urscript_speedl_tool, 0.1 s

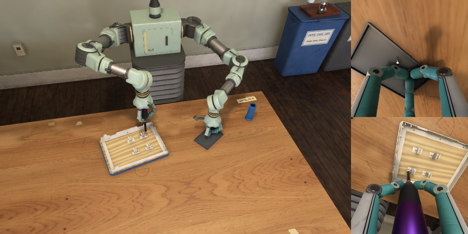R -143 998 933, -2 100 -2, -99 -3 -17, 24, tips 0 -22 144, 17 8 144, -17 9 144. L 214 1164 972, 0 100 0, -47 0 88, 5, tips 0 11 131, 9 -5 130, -9 -5 131. Base. Camera 1165, 1 73 68, 100 -2 0

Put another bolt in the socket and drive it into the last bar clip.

speedl(in_tool([0.000, 0.000, 0.000, 0.00, 0.00, 0.00]), a=5) # right
rq_move(239) # right
set_thumb([0.000, 0.000, 0.000]) # right
set_index([0.000, 0.000, 0.000]) # right
set_middle([0.000, 0.000, 0.000]) # right
speedl(in_tool([0.000, 0.000, 0.000, 0.00, 0.00, 0.00]), a=5) # left
rq_move(255) # left
set_thumb([0.000, 0.000, 0.000]) # left
set_index([0.000, 0.000, 0.000]) # left
set_middle([0.000, 0.000, 0.000]) # left
set_base([0.000, 0.000, 0.00])
